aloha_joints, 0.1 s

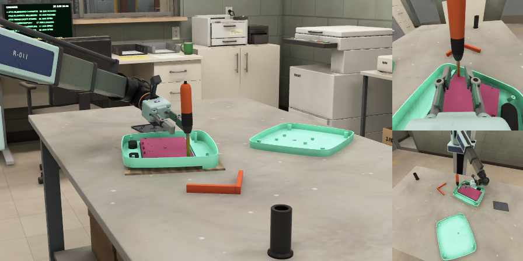R joints -38 72 134 134 -65 -107 -60, 642 210 110, 21 -93 -31, -98 -19 -7, 30. Torso joints 675. Base. Camera 56 -1239 473, 40 89 -23, 91 -41 -1
[-0.664, 1.256, 0.134, 0.134, -1.134, -1.870, -1.045, 0.31, 0.675, 0.000, 0.000, 0.000]

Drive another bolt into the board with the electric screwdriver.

[-0.663, 1.236, 0.137, 0.137, -1.122, -1.856, -1.026, 0.31, 0.675, 0.000, 0.000, 0.000]
